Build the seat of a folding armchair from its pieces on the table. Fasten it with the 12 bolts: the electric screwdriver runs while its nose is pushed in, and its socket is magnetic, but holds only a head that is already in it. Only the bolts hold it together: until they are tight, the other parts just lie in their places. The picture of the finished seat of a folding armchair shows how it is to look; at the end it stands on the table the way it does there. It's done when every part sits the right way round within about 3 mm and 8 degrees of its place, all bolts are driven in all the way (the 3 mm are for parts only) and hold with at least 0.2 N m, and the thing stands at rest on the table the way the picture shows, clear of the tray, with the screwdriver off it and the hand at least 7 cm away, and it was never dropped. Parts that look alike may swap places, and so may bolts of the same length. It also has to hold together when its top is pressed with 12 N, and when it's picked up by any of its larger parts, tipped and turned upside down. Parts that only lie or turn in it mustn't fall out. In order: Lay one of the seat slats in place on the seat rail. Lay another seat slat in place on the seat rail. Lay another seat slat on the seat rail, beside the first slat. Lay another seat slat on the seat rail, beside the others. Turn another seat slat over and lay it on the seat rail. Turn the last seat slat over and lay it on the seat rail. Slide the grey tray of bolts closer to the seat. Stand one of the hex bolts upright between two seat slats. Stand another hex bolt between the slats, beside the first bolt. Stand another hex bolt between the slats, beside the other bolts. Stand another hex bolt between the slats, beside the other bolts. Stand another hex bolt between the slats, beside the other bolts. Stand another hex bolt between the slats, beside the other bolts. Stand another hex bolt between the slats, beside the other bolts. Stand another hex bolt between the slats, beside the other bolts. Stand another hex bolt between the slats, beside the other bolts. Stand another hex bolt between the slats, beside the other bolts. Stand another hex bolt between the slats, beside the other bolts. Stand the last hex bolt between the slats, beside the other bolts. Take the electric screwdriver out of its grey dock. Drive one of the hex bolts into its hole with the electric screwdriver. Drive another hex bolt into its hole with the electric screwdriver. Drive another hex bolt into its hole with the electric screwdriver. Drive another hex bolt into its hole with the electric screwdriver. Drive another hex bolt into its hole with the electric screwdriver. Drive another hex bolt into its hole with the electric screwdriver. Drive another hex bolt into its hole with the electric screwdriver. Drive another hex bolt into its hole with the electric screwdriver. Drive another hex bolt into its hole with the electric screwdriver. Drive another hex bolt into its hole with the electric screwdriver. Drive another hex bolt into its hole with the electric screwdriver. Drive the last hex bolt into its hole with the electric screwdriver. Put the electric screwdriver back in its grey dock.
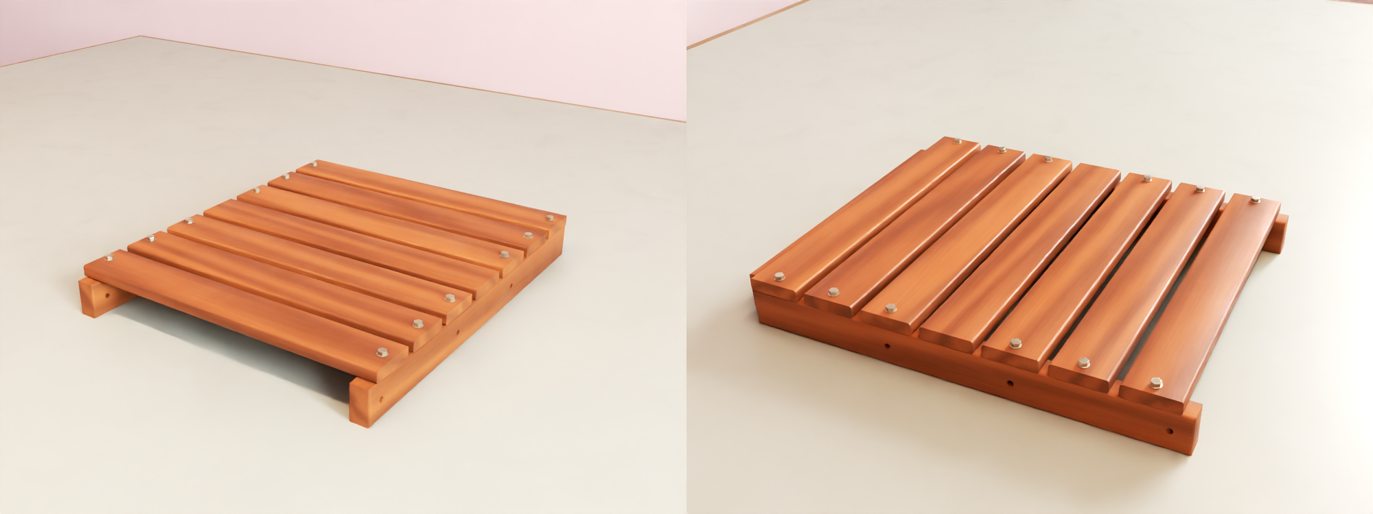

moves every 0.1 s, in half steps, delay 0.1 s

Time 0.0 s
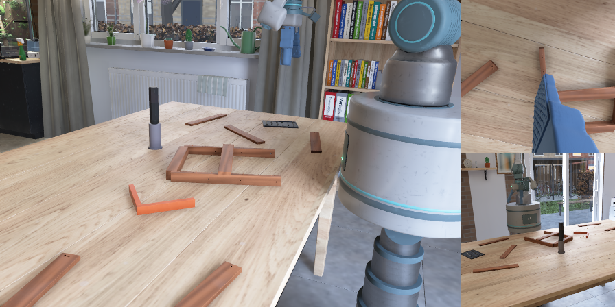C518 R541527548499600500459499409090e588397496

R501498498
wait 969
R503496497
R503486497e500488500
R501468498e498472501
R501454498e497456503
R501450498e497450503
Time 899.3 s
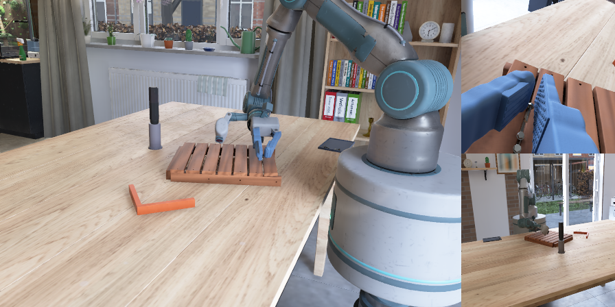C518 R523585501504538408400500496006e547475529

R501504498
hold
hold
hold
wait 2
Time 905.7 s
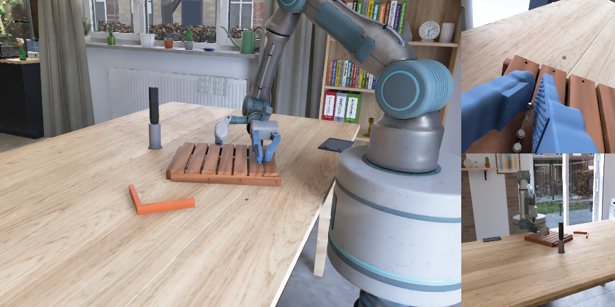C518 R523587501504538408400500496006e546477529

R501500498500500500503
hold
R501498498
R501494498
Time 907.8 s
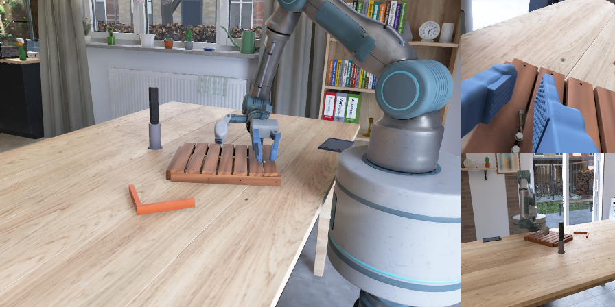C518 R523586501504538407400500496022e546476529

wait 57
R501496498
R501490498
R502482499501498502500
R502478499505496505500
R502476499509490511485
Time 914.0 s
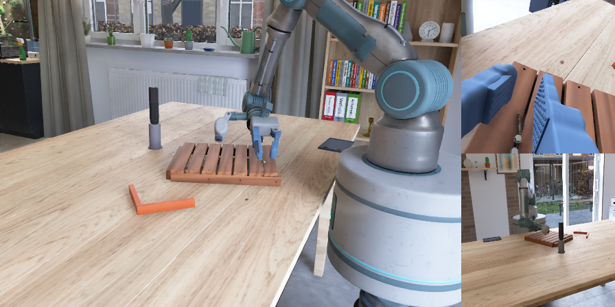C518 R523583501504539408400498495022e547473527

R504476499518482517500
R506480502525474523500
R510490503529466529500
R511500505533458532500
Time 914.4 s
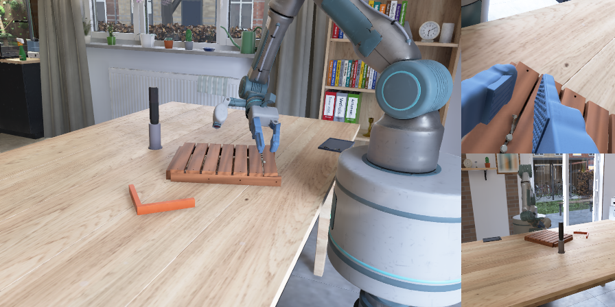C518 R524579501512556418405484475002e549462518

R513504506535456532500
R511504505533454530500
R511504507532450525500
R508504508531446523500
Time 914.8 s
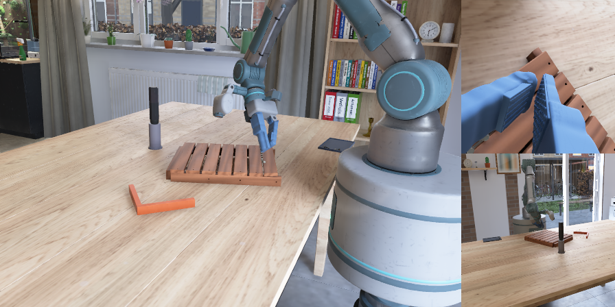C518 R527581503523577441425475439004e551452506

R508504508530446519500
R511502507529446516500
R511502507528444512500
R508504508526444509500
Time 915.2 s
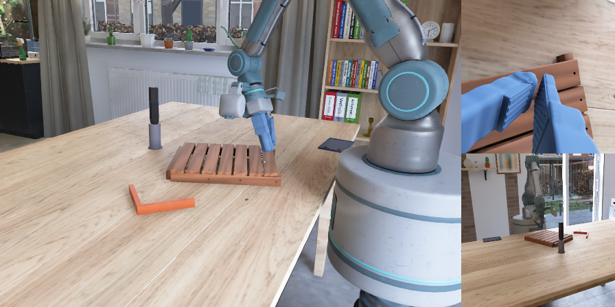C518 R529582505531591471460484410004e553445494

R506510508523450506500
R505514505520458503500
R505516504514470502500
R504514501508482500500
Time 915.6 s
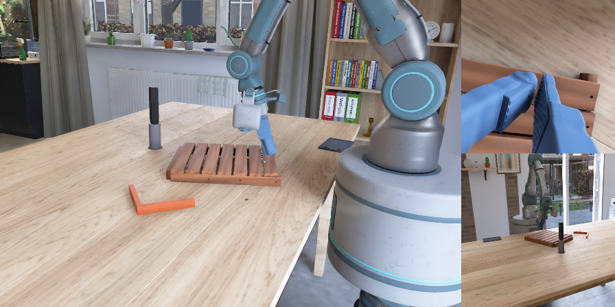C518 R530585506533594495491497400004e552443487

R502512501504492501500
R502508499502498501500
R504504499
hold
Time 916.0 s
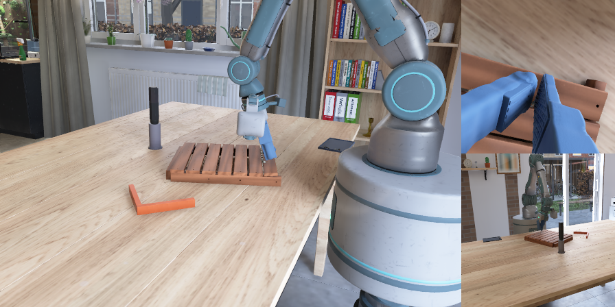C518 R530588506534594498495499400004e550444486

hold
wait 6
R500502500
R501504498
R502506499
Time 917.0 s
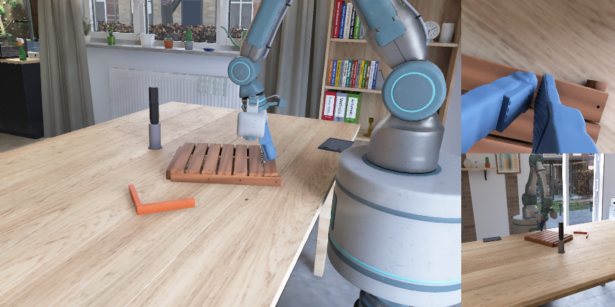C518 R530588506534594498495499400004e550445487

R502506499
R502506501
R502504501
R502504501
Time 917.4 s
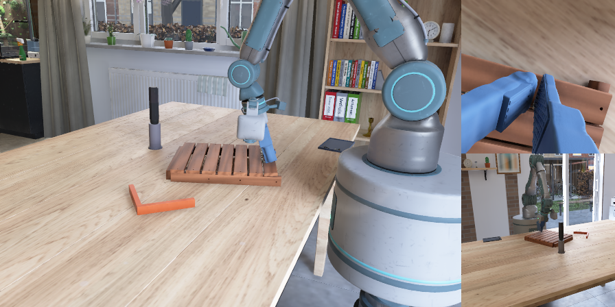C518 R530590506534594498495499400004e549445487

R502498499
hold
hold
hold
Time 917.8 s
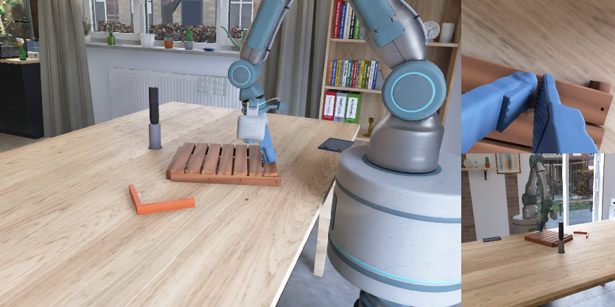C518 R530590506534594498495499400004e549445487

hold
hold
hold
hold
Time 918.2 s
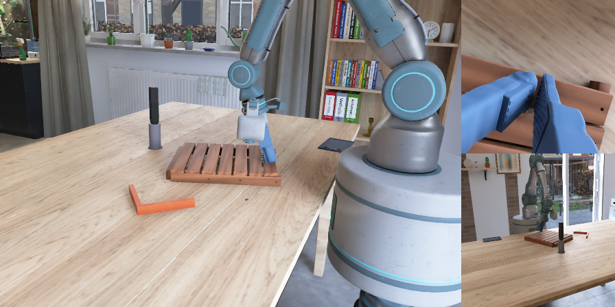C518 R530590506534594498495499400004e549445487

hold
hold
hold
R500496500
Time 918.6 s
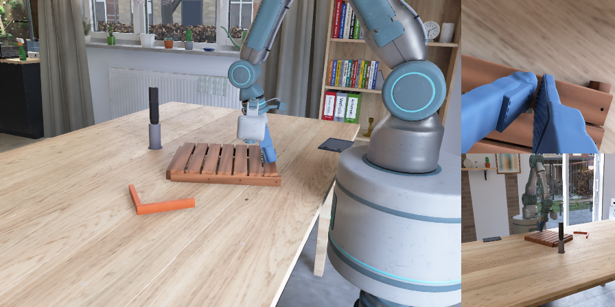C518 R530590506534594498495499400004e549445487

hold
R501496498
R499496498
R498496499
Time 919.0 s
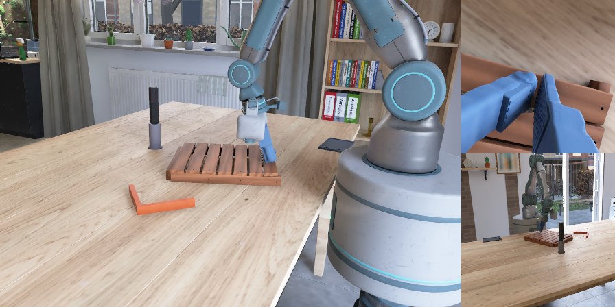C518 R530589506534594498495499400004e549445487

R496498501
hold
R498498499
hold
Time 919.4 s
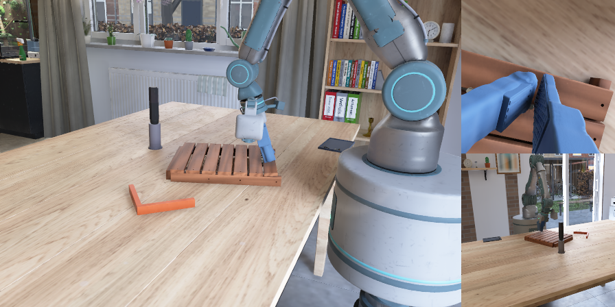C518 R529589507534594498495499400004e549445487

R502494501
R504488499
R506482500
R504476499
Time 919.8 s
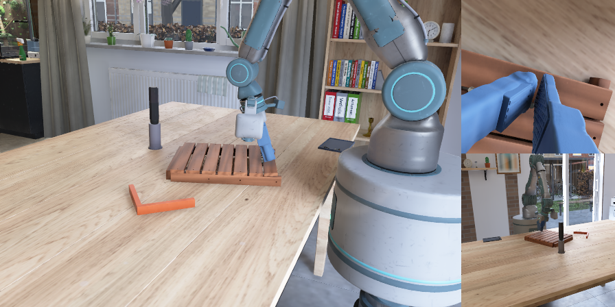C518 R530588507534594498495499400004e550444486

R504476499
R502480499
R502486499
hold
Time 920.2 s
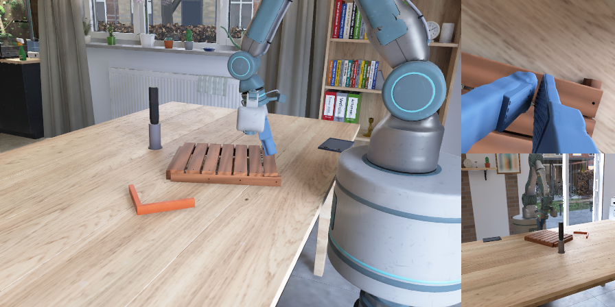C518 R530584507533594498495499400004e553442485

hold
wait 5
R502498499500502500500
R501498498496508501500
R499498496492518500518
